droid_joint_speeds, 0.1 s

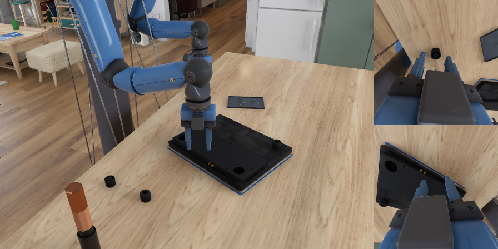R joints 0 10 100 0 -110 60, 490 -211 94, 0 0 -100, -87 -50 0, 46. L joints 3 -38 134 -1 -96 71, 207 230 57, 0 -1 -100, 96 -26 1, 50. Torso joints 691. Base. Camera 923 -854 638, -51 69 -52, 82 58 -4

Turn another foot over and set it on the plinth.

[-0.09, 0.00, 0.02, -0.04, -0.03, 0.08, 0.51, 0.29, 0.00, -0.03, 0.04, 0.03, -0.29, 0.47, 0.000, 0.000, -0.008, 0.00]
